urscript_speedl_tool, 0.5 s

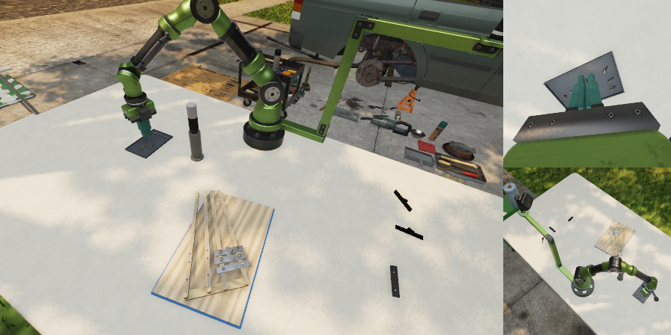R -357 529 705, 0 100 0, 63 0 77, 6. Camera 562, 6 69 72, 100 -8 0

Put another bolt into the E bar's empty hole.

speedl(in_tool([-0.091, 0.001, -0.138, 0.01, 0.01, -0.09]), a=5)
rq_move(255)
